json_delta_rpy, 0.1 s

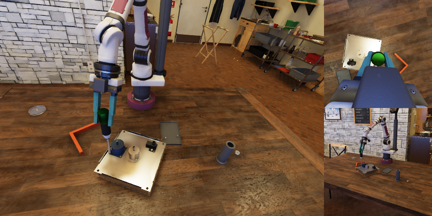R 397 -149 989, 34 -14 -93, -36 -93 1, 34. Camera 755 -66 1329, -75 20 -62, 17 98 11

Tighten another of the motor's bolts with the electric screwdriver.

{"arm": {"position": {"x": -1.5, "y": -0.4, "z": 0.6}, "grip": 0.01}}
